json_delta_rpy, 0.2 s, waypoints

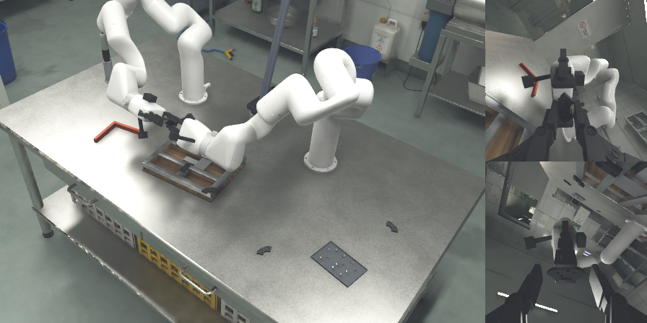R 440 -90 959, 0 100 0, -88 0 -48, 68. L 440 -48 962, -3 -100 2, -48 3 88, 23. Camera 1370 960 1989, -60 -46 -66, -63 78 3

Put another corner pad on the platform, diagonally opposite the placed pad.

{"right": {"position": {"x": -0.1, "y": 0.1, "z": 0.4}, "rotation": {"roll": -0.1, "pitch": 0.0, "yaw": 0.0}}, "left": {"position": {"x": -0.9, "y": -0.4, "z": 0.0}, "grip": 0.17}}
